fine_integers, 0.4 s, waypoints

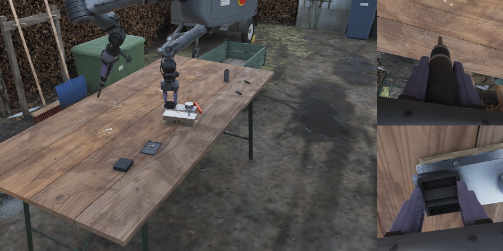R 332 27 128, -1 -2 -100, -79 -61 2, 48. L 405 371 352, 37 21 -91, -50 86 0, 33. Base. Camera -1179 1071 975, 69 -54 -48, -61 -79 0
33194,2685,12760,28028,-13705,-68,4820,40500,37125,35221,-7094,26200,1583,3317,0,0,0

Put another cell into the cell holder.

33085,2728,12314,28254,-13837,65,3823,40530,37186,35360,-7088,26175,1600,34,-15,-6,1
